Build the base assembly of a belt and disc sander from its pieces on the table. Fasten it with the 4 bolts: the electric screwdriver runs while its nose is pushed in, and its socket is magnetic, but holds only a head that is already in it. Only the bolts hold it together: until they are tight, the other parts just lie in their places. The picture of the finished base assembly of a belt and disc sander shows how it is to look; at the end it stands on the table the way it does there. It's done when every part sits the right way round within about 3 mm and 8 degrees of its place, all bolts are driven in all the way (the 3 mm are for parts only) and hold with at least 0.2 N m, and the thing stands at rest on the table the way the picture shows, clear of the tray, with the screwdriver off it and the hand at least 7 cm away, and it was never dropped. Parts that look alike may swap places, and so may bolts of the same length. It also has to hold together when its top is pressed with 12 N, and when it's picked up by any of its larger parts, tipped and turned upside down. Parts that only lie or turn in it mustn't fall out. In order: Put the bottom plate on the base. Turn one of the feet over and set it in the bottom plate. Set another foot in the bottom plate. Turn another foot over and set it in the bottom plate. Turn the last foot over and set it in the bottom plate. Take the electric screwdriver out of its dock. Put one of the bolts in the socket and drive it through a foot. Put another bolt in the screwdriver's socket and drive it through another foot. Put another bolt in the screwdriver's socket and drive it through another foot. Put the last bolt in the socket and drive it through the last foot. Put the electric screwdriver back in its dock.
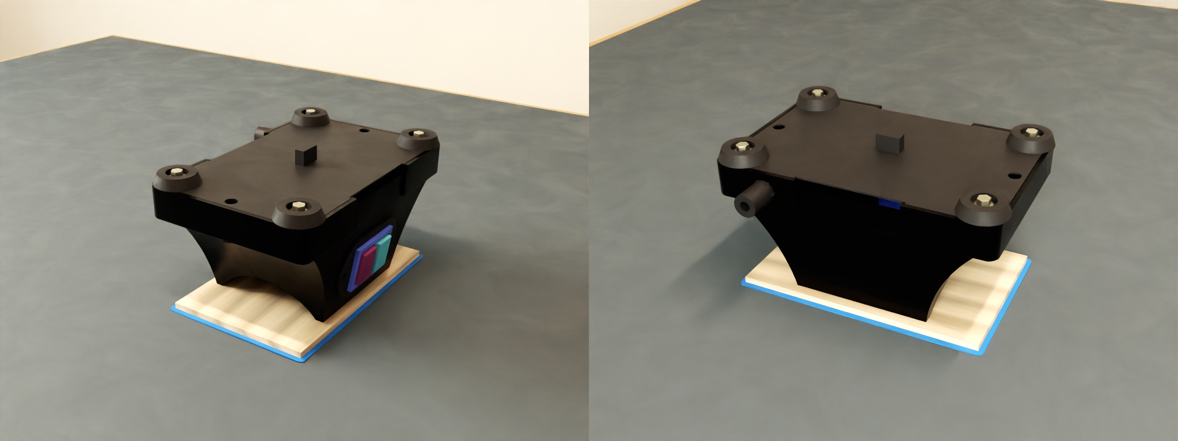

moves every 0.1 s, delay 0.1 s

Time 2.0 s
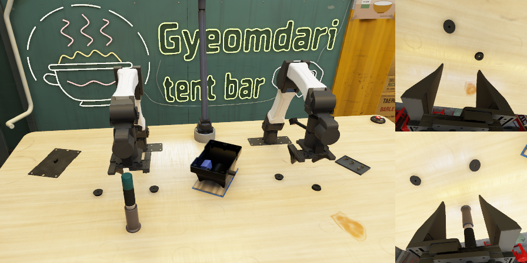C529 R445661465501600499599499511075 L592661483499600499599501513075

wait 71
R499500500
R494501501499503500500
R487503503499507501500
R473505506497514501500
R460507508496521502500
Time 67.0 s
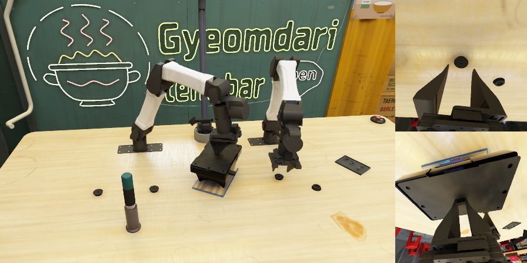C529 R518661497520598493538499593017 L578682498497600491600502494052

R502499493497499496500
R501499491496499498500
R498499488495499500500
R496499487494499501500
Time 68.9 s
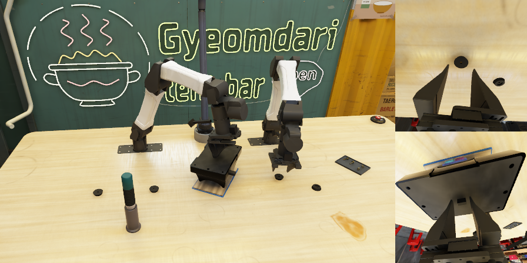C529 R517662496520598490537502593036 L578682497497600491600502494052

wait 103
L500501498
L500503499501501500500
L500508499503500500500
L500515499506500499500
L500518498507500499500
L500517498506500499500
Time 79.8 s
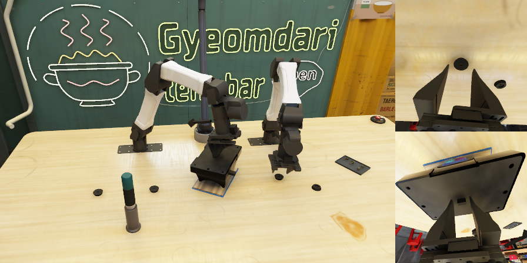C529 R517662496520598490537502593036 L578686498497600496600502494052

L500512498505500499500
L500508499
L501505499
hold
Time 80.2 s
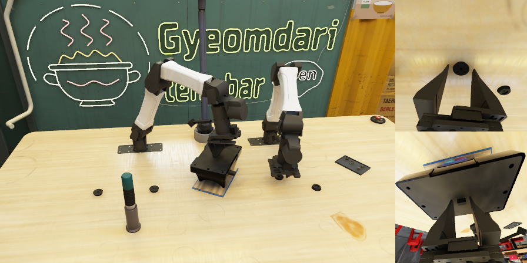C529 R517662496520598490537502593036 L578689497498600500600502494052

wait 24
L500503498
L501505496500500499490
hold
L501504495
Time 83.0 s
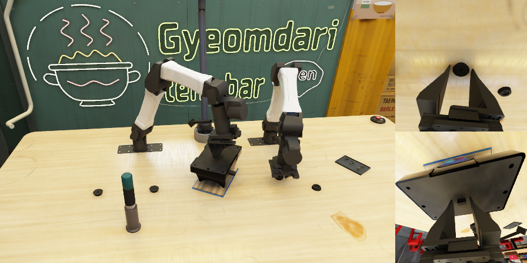C529 R517662496520598490537502593036 L578690497498600501600502494042

hold
hold
hold
L501502496499500500488
hold
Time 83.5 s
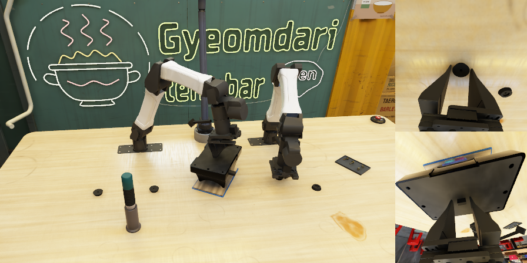C529 R517662496520598490537502593036 L578690497498600502600502494042

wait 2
L499501496
L499499496498500500495
L499495497497500500500
L500489498495500501500
L500484499493500501500
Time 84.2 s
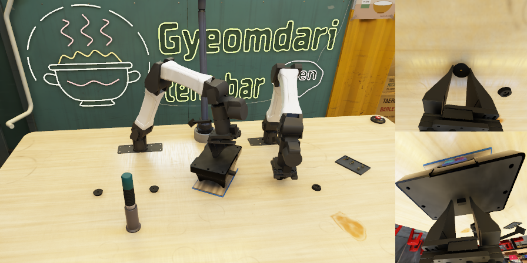C529 R517662496520598490537502593036 L578690497498600501600502494033

L500484500493500501500
L500488500
L500493500
L499496500498500500500
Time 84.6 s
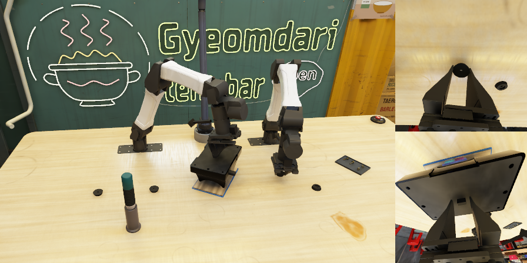C529 R517662496520598490537502593036 L578685497498600495600502494033

hold
hold
hold
hold
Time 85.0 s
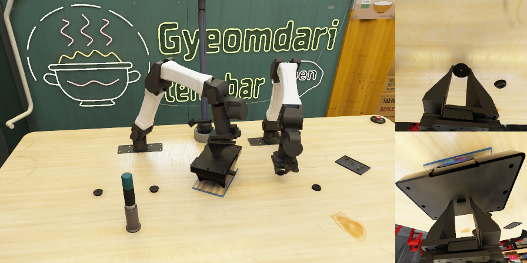C529 R517662496520598490537502593036 L578684497498600494600502494033

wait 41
R500499500
R500493500499500498500 L500499499498498502500
R499486501498500496500 L499498499496495503500
R499480501498501493500 L497495498491490507500
R499478500497502490500 L494492496486484510500
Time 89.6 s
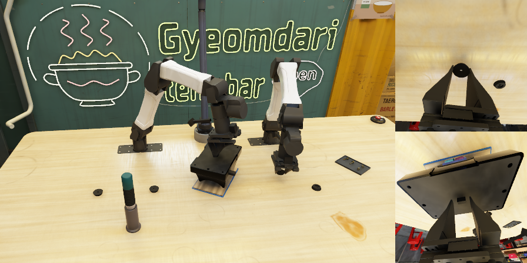C529 R517659496522597489538502593036 L579684498497600492600503497033

R501478499498505482500 L491488493481479515500
R503476497497508474500 L488485489477476518500
R505474495497510466500 L485482486474475522500
R510472493497510460516 L483479483473475524500
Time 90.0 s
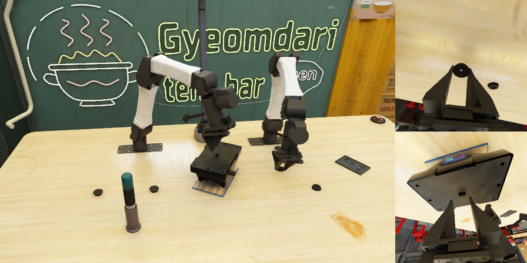C529 R513654496537592485543497590036 L578681499488596473598516515033

R513471490496509456500 L481475481472476526500
R516469489495507454500 L479471480472478528500
R517467488494505452500 L477467479472480530500
R517465487493502452500 L475464479472483532500
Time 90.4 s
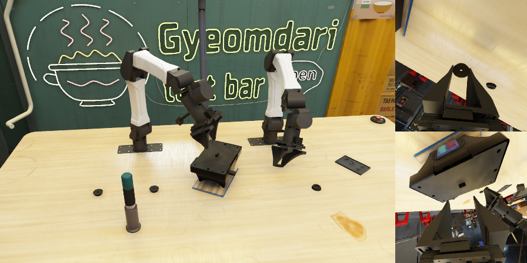C529 R511649495565573478549483585052 L574675497478582447587542528033

R517462486491499452500 L473460479473486534500
R516459487489496453500 L471455479474489536500
R514456488487493455500 L468450479476494539500
R511455489486490457500 L465446480478499541500
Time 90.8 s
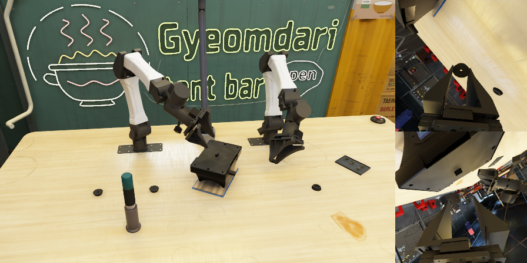C529 R511645491586543473542469585052 L568667494466559427566570526033

R509454490484486461500 L462443482482505542500
R507454492482484464500 L458439485485511542500
R506455495480481468500 L456438488489517540500
R504458498478479472500 L454438491492522538500
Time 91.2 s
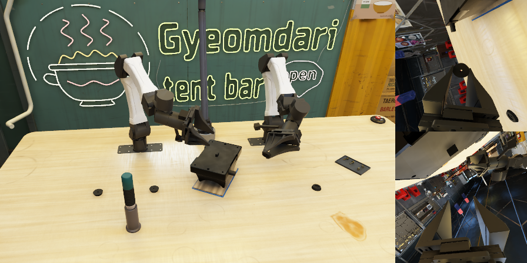C529 R512639487596515476527466590052 L559657489448537423541590515033

R502460500475478476500 L452440495495527535500
R499463502473477480500 L450441498496531532500
R498468504472478484500 L448444500497535528500
R497473505473480488500 L447448503497537523500
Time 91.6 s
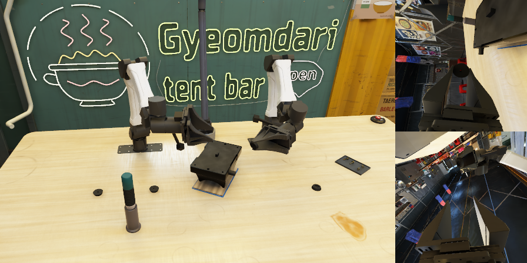C529 R512632484599492492506478597052 L545645486424515437512599508033

R497477507476484491500 L446453504497538518500
R497482508480488494500 L446459506496538514500
L450469507496533510500
L457478508496526506500
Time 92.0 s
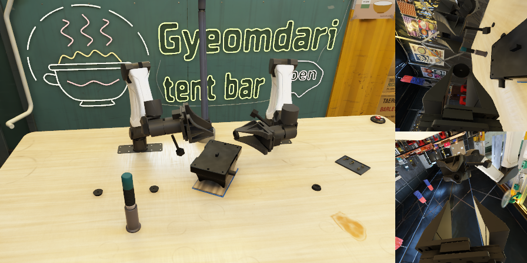C529 R512627484598483508491499600052 L527632484404497471496600504033

L467486507496519504500
L478491505497512502500
L487496503498507501500
hold
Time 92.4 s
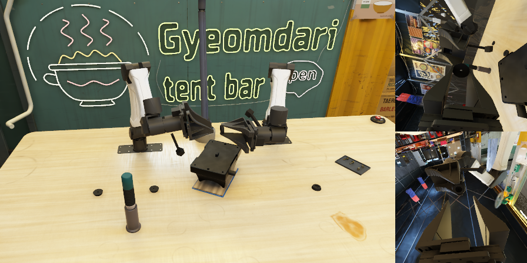C529 R512626485598482511489503599052 L518629485401494487494600502033

hold
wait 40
R501500499499500500500
R503500497499501499500
R507500495499503499500
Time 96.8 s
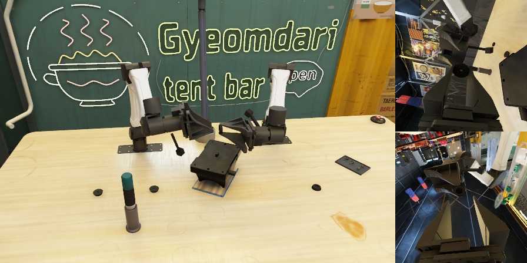C529 R512626485598482511489503599052 L517629485401494488494600502033

R511501493499504498500
R515501493
R518503494
R517504496
